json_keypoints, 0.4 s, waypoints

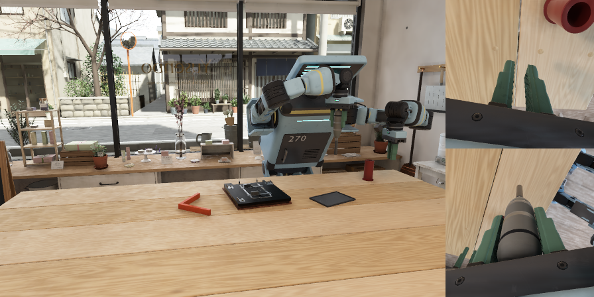R 363 29 1026, -1 0 -100, -82 -57 0, 37. L 427 260 883, 0 0 -100, -99 17 0, 15. Base. Camera 1570 -673 1201, -97 15 -21, 15 99 -1
{"right": {"points": [363.6, 28.0, 1146.3, 386.1, 44.6, 1026.2, 339.4, 12.4, 1026.4]}, "left": {"points": [426.0, 259.7, 1002.8, 409.5, 262.5, 882.8, 443.6, 256.6, 882.9]}, "base": [0.0, 0.0, 0.000]}

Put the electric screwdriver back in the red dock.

{"right": {"points": [363.3, 28.3, 1147.4, 381.8, 42.0, 1027.4, 343.3, 15.5, 1027.5]}, "left": {"points": [426.0, 259.6, 1003.0, 409.4, 262.4, 882.9, 443.5, 256.6, 883.0]}, "base": [0.0, 61.8, 0.000]}
